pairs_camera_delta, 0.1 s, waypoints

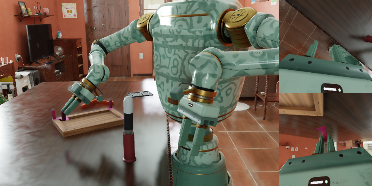R -304 74 1182, -62 76 -19, 65 36 -67, 12. L 125 135 731, -21 96 16, -36 -23 90, 50. Base. Camera 483, -3 -97 -26

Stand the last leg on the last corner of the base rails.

R: position x=-7 y=+0 z=+9 rotation rx=-7.8 ry=+8.7 rz=-0.7 grip=-12 | L: position x=+0 y=+0 z=-1 rotation rx=+0.0 ry=-0.5 rz=+0.1 | base forward=+0 left=+0 turn_left=+0.0
